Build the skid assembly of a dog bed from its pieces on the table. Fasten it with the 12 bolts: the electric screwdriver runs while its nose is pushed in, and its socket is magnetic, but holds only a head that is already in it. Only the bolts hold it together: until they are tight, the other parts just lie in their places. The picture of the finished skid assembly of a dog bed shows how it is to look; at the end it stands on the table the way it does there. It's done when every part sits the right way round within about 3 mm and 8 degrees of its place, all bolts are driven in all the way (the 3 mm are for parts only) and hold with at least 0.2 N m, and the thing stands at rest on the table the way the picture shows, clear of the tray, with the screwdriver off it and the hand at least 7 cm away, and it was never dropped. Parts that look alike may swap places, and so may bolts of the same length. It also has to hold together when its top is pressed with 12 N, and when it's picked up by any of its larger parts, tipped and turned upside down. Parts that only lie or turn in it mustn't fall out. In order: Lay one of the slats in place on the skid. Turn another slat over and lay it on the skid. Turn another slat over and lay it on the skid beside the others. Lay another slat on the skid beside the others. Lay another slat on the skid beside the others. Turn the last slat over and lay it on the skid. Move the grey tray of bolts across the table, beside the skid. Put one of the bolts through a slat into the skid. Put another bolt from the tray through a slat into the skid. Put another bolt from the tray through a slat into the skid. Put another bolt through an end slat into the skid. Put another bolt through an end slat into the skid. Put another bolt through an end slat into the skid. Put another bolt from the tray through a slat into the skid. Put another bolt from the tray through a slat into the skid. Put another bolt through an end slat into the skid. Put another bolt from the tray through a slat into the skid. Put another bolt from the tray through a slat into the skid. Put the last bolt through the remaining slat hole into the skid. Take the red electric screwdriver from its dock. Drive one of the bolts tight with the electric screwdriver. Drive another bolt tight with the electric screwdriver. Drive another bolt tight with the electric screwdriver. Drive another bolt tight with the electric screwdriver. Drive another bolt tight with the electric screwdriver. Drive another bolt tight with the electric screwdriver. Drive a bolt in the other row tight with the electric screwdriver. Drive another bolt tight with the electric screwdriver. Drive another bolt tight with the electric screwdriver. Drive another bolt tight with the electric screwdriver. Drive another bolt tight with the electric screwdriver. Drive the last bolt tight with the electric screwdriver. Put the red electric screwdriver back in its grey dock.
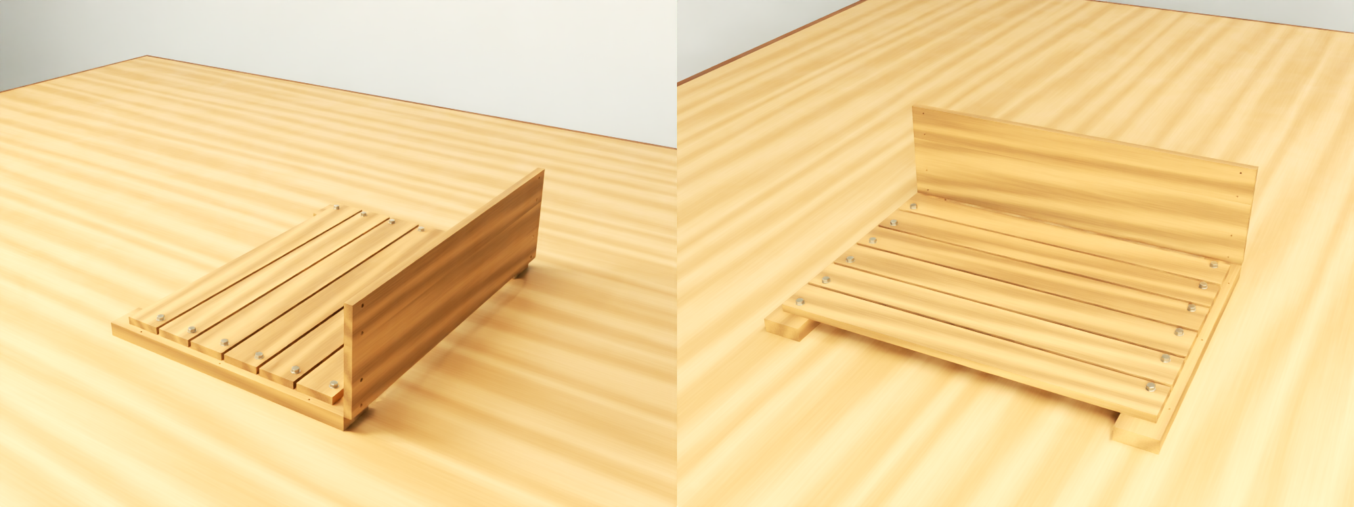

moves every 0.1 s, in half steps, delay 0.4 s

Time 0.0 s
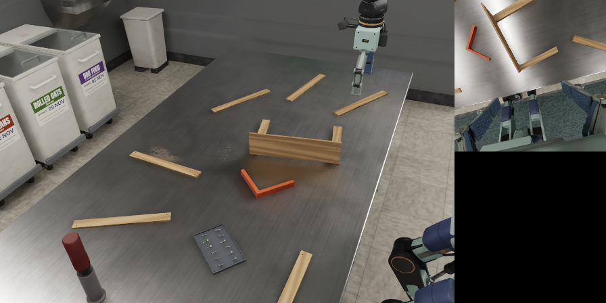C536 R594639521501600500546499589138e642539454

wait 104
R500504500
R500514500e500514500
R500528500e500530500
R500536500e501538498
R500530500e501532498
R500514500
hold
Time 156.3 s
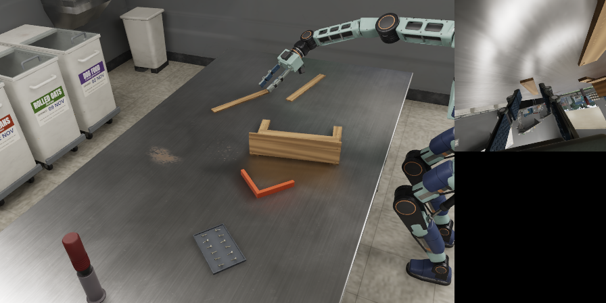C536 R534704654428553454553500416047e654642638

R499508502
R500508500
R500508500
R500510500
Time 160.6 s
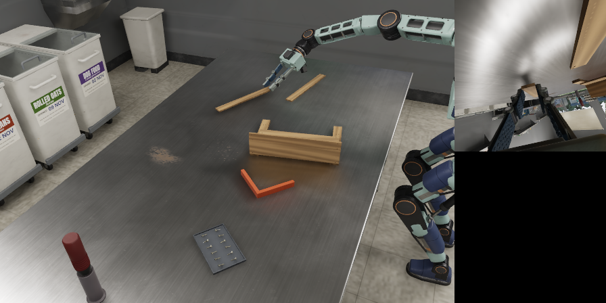C536 R541702651433553448561500421030e659637643

R590496469500462500500
R589500469500462500500
R589498467498462499500e520494511
R591500467498462499500
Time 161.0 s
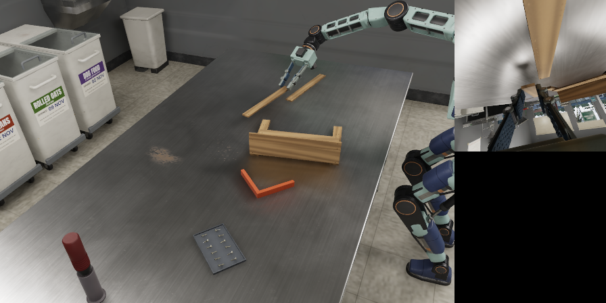C536 R557700645446553435577500436030e665632647

R589502469498462499500
R586504470498462499500
R586504470500464500500
R583508473501466498500
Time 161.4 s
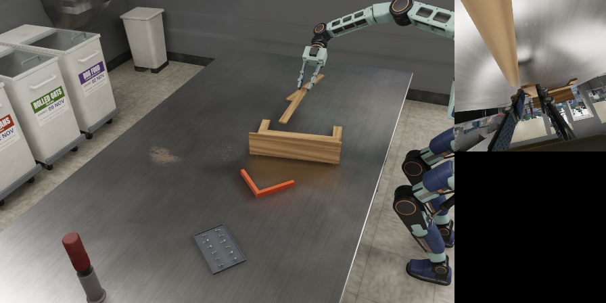C536 R576700639465553423591500459030e670629650

R575512477499468497500
R562516479498472499500e507504504
R547518484500480500500
R526520492500490500500
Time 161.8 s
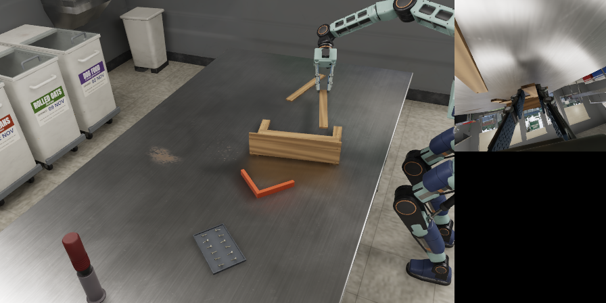C536 R597700632489553416599500487030e674624652

R509522497
hold
hold
hold
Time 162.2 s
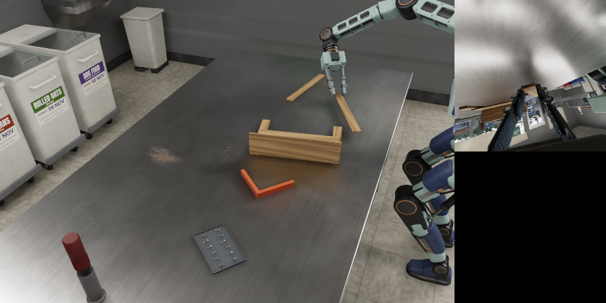C536 R609704628504553415600500505030e676625653

R500500500
hold
hold
hold
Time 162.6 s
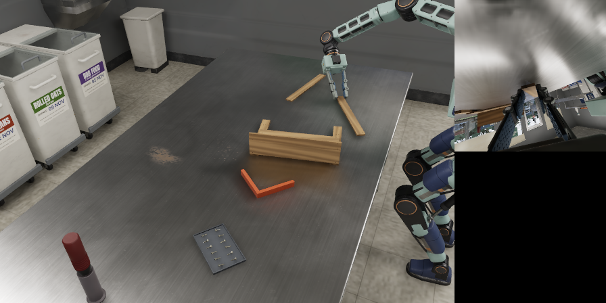C536 R609706628504553415600500505030e676626653

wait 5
R500502500
R500506500
R500508500
R500506500
R500502500500500500517
hold
hold
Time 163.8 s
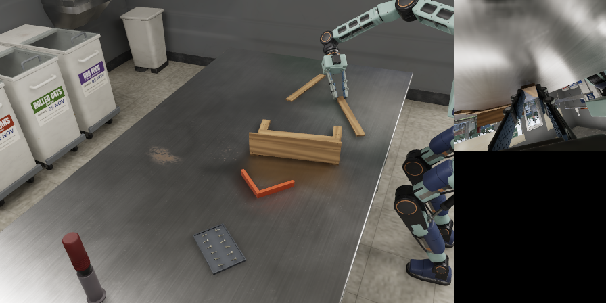C536 R609707628504553415600500505030e675626653

hold
hold
hold
hold
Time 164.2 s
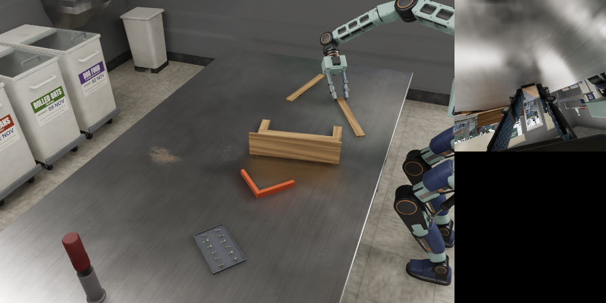C536 R609707628504553415600500505043e675627653

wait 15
R500498500
R500494500
R499488489504500499500
R502482469515500501500
R504480451523500501500
R503482440529500501500
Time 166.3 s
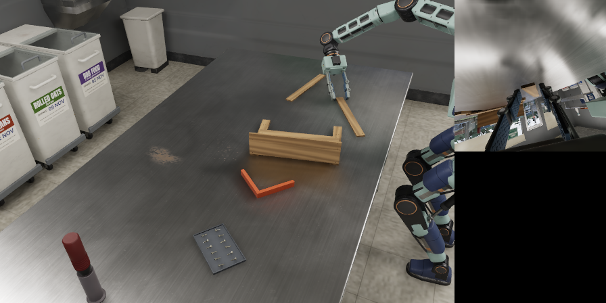C536 R609707628504553415600500505047e675626653

R503486435532500500500
R504486432534500501500
R504490432533500503500e497410459
R503492434533500503500
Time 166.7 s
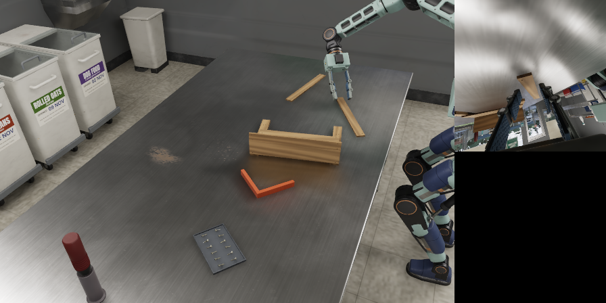C536 R610703618504565424600499505047e678610651

R503494434531500502500
R503496435532500500500
R503500442529500501500
R505504449525500502500
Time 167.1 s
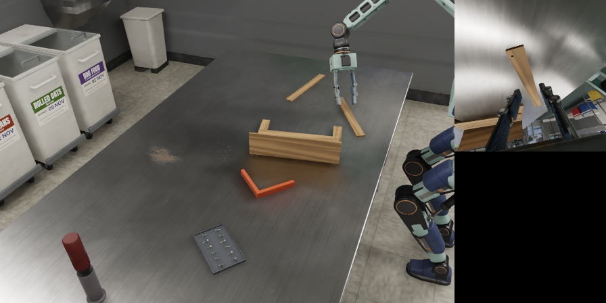C536 R610701603503582443600500505047e678589642

R504508461517498499500
R501514484509498499500
R499516497
hold
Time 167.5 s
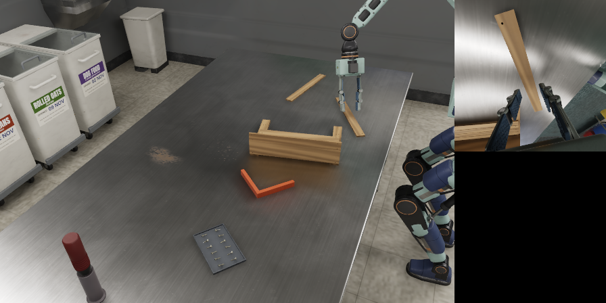C536 R611701592502592460600500505047e673577630

hold
hold
hold
hold
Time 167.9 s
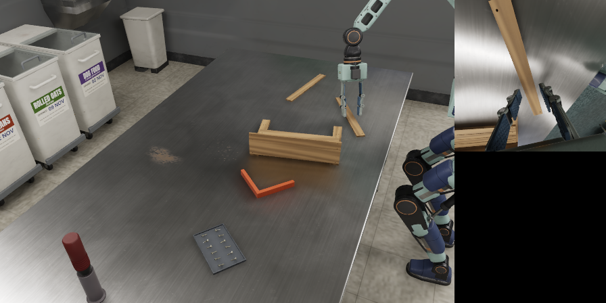C536 R611703588503594466600499505047e669574624

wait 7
R500504500
R498508499
R498510499
R498510499
R500510500
R500510500
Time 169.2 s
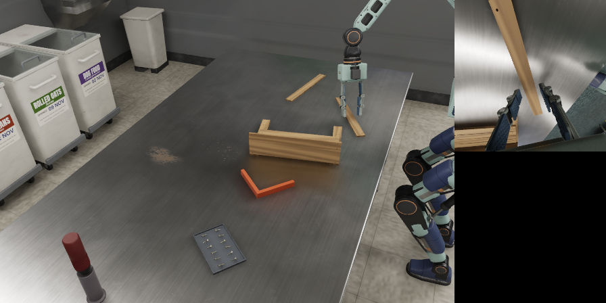C536 R611704588503594466600499505047e668574624

R500510500e499508508
R500500500
hold
hold
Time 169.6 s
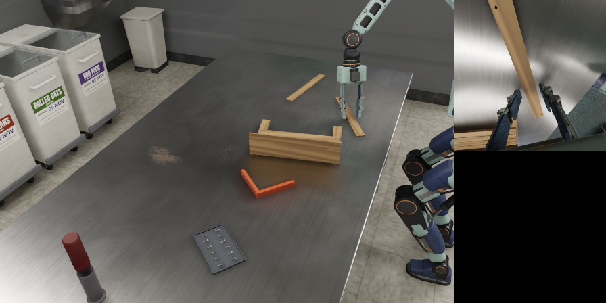C536 R611706588503594466600499506047e667576624

hold
hold
hold
hold
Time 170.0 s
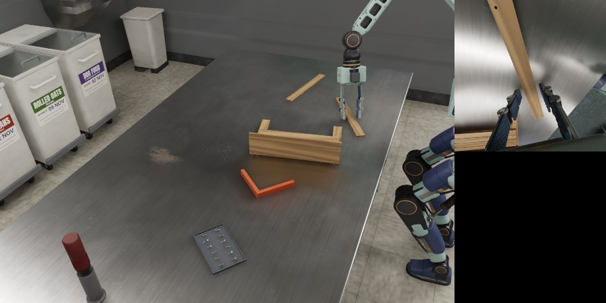C536 R611706588503594466600499505047e667576625

Re498496493
R500500500500500500469
hold
hold
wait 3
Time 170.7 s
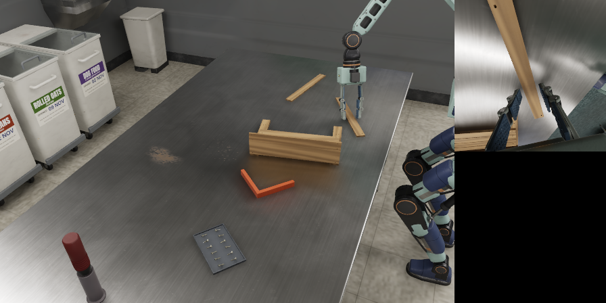C536 R611706588503594466600499506041e667576624

hold
hold
hold
hold
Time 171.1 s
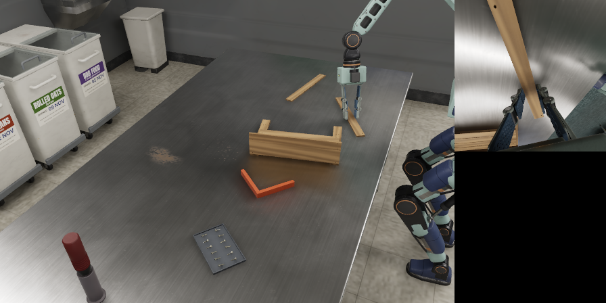C536 R611706588503594466600499506030e667576624

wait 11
R500498500
R500490500
R496482499
R484476492499488502500
R467476485499476504500
R456480479498470506500
R453484478500466506500
R451486475500464506500
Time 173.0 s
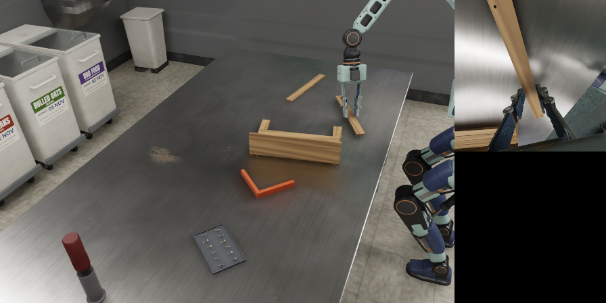C536 R609703587503594466600500509030e668574623

R449490477497464508500
R450492479496466507500
R450494479496466507500
R449494477497464508500e460542493
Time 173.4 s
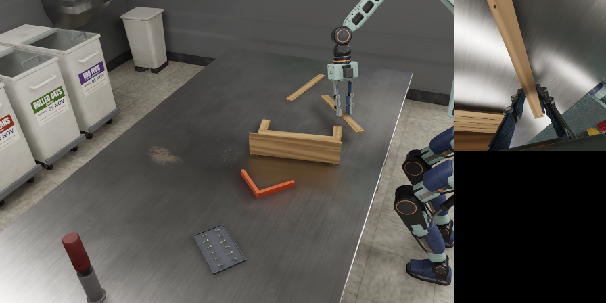C536 R601699583507594466595503530030e663577622

R449496477498464506500
R451496477496464505500
R449496477496464507500
R449496477496466507500
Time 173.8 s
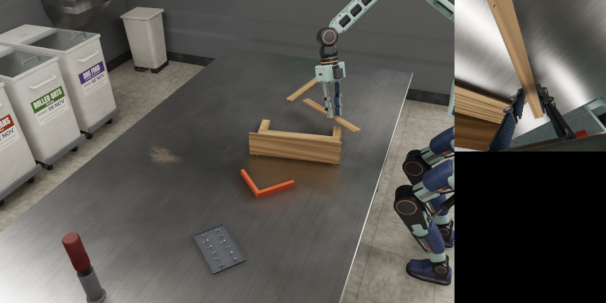C536 R588698578513593467582509557030e653587620

R451498475494466504500
R453500476494464504500
R453500476494464504500
R454502478494466504500
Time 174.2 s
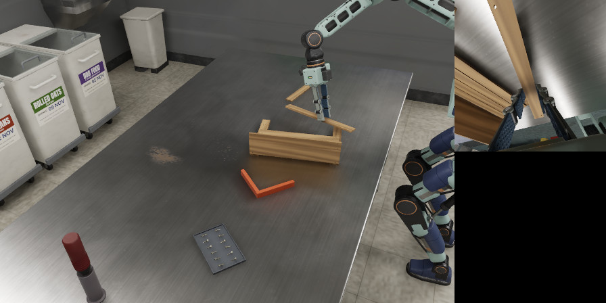C536 R577697573518593468563514576030e644597615

R456506479497468503500
R463514484497474503500
R473520485497480503500
R484522492499490502500
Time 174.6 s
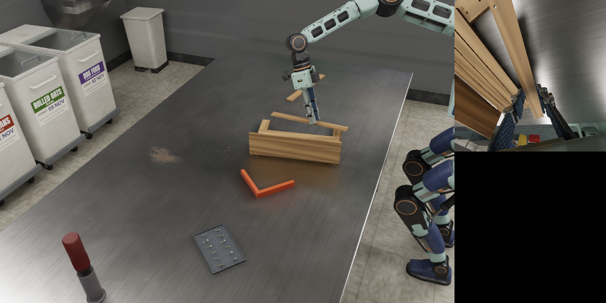C536 R567697568525592469541519589030e634609606

R493518496
R499510497500500500500
hold
hold
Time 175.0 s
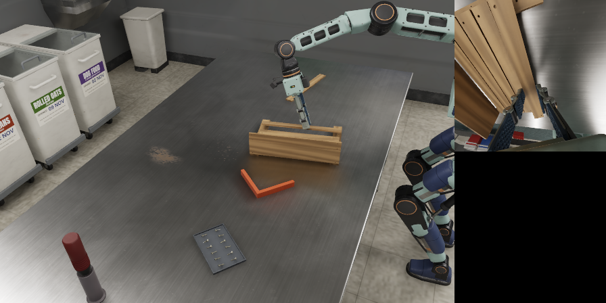C536 R562700565528591471527522594030e629617597

hold
hold
hold
hold
hold
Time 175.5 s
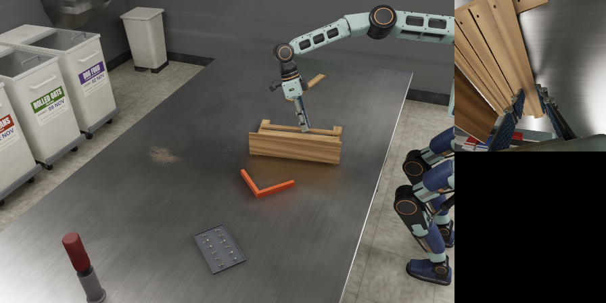C536 R561702565528592471527522594030e628620595

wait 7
R500502500500498500500
hold
R498502499
R498502499
R500504500
hold
hold
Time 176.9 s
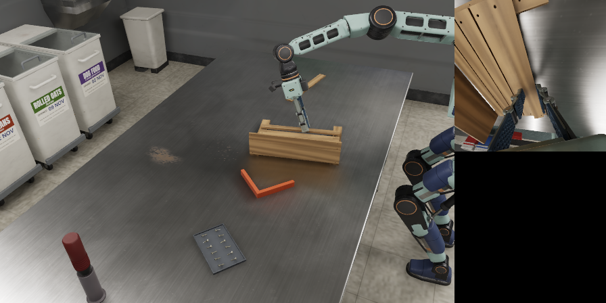C536 R561702565528592471526522594030e628621594

hold
hold
hold
hold
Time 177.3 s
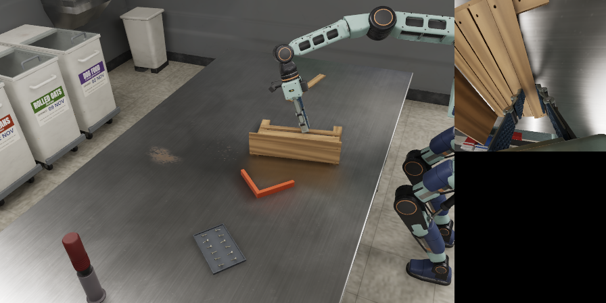C536 R561703565528592471526522594030e628621594

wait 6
R500500500500500500515
R500500500500500500507
hold
hold
hold
hold
hold
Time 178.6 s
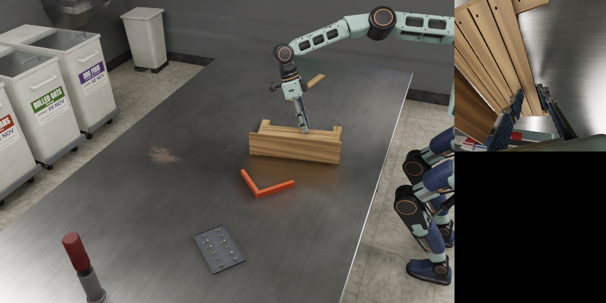C536 R561702565528592471526522594037e628621594

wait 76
R500496500
R501490503
R501484504
R501480504
R507482517501506498500
R514484539501518496500
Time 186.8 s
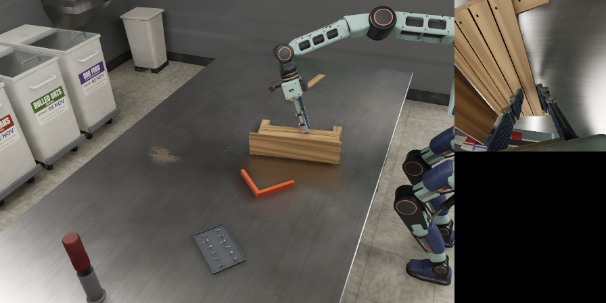C536 R561702565528592471526522594037e628621594

R520486561500528494500
R523490569499534491510e527484564
R524492573499536489500
R526492572499536489500
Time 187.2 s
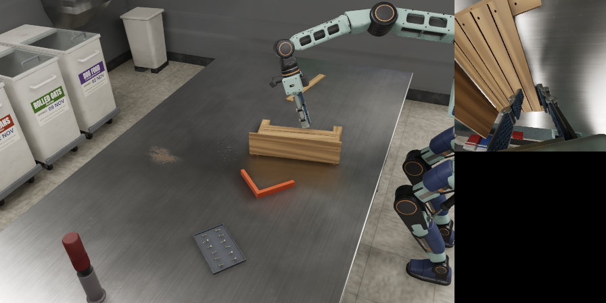C536 R563698569527591470532521593037e630616599

R525492570499534489500
R524498573499536489500
R523500575497536491500e536496556
R527498577497536491500
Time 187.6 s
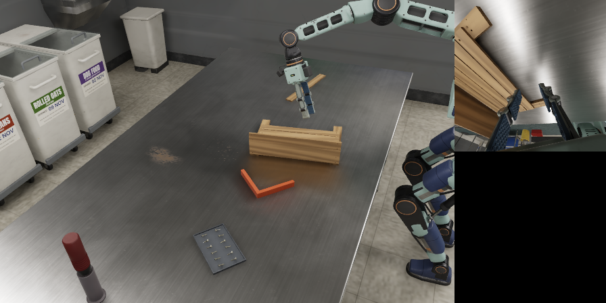C536 R567696583525590464553518583048e635613609

R527498577497536491500
R526500574494536492500
R523500575494536492500
R523502577494536492500
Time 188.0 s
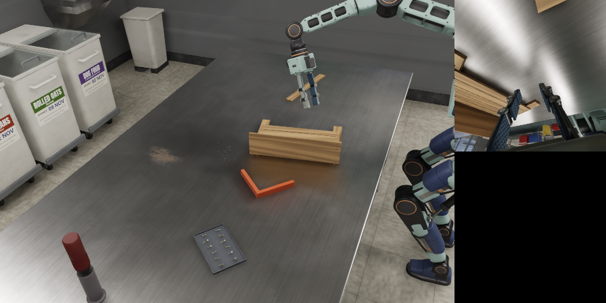C536 R573695601520587455577514562047e644610624

R523504575494536492500e539512542
R523504577494536494500
R523504577491536495500
R525504578491536495500
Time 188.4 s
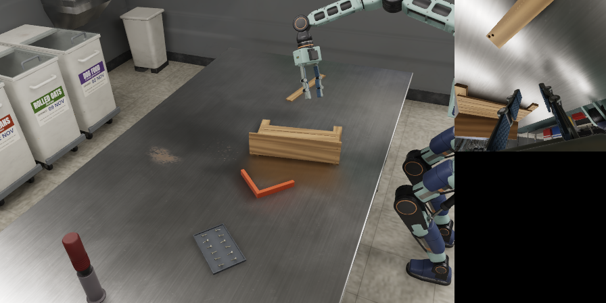C536 R579695617512584448592511539047e652610633

R525504578493534496500
R524502580493536496500
R525504578491536495500
R526504578491536497500
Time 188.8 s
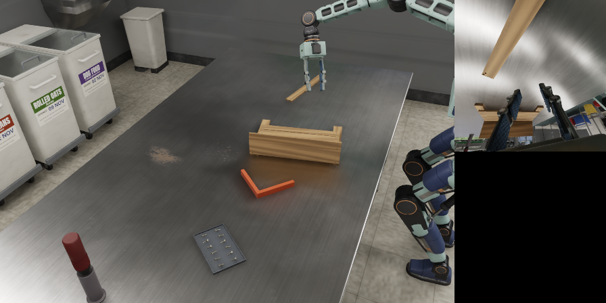C536 R583696632502581441598508515047e659612640

R528506579491536497500
R528504579492536499500e545524530
R526506578492536499500
R526506578492536499500
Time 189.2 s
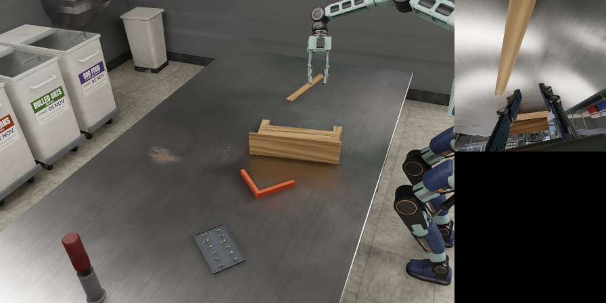C536 R589697651486577437599505485047e669616648

R525506576491536501500
R525512572491534501500
R522514566491530501500
R519516557493526502500
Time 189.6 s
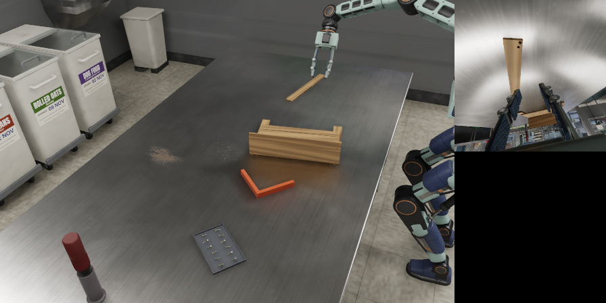C536 R595698668470573438591502458047e678621653

R512518540497518501500
R505518516499508502500
R499514502
hold
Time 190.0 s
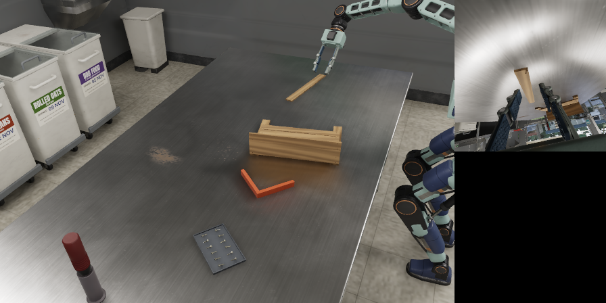C536 R600701682456568442579499439047e684627657

R500502500
hold
hold
hold
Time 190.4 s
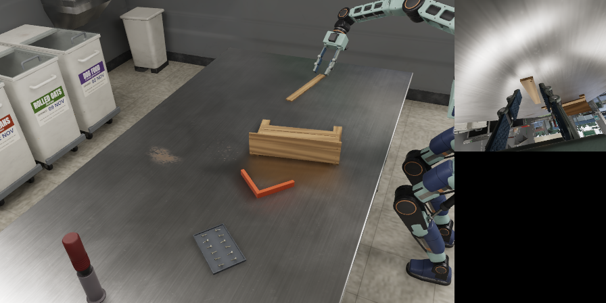C536 R601704684453568443577500436047e685629657

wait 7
R500502500
R498506499
R499510497
R501512498
R500510500
R499508502
R500506500
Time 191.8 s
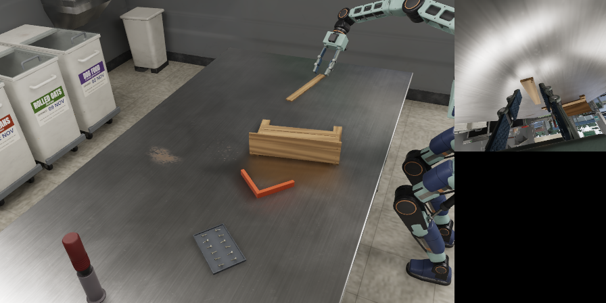C536 R601704684453568444577500436047e685630657

R500506500
R500508500
R500500500
hold
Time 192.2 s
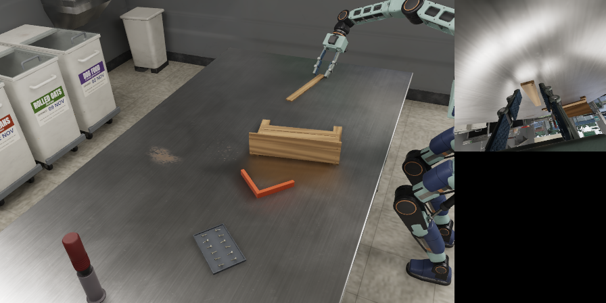C536 R601706684453568443577500436047e685631657

hold
hold
hold
hold
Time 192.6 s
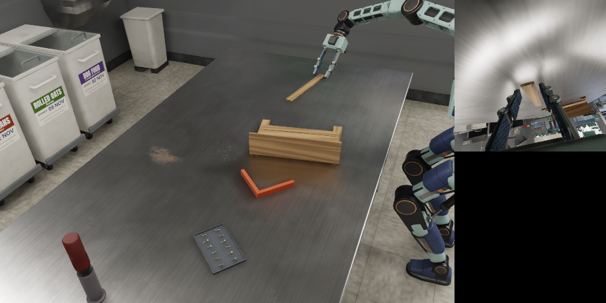C536 R601707684453568443577500436047e684632657

R500500500500500500469
hold
hold
hold
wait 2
